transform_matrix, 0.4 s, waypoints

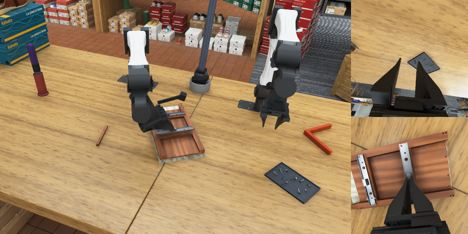R 412 8 62, -23 35 -91, 83 56 0, 6. L 341 339 118, 24 3 -97, -8 100 1, 38. Camera 1211 289 725, -77 -26 -59, -34 94 3
right matrix: -0.513 0.827 -0.231 0.412 0.751 0.562 0.346 0.008 0.416 0.004 -0.909 0.062; gripper: 0.006
left matrix: -0.968 -0.078 0.237 0.341 -0.074 0.997 0.028 0.339 -0.239 0.010 -0.971 0.118; gripper: 0.038

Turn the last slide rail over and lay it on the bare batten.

right matrix: -0.513 0.827 -0.231 0.411 0.751 0.562 0.346 0.009 0.416 0.004 -0.909 0.059; gripper: 0.000
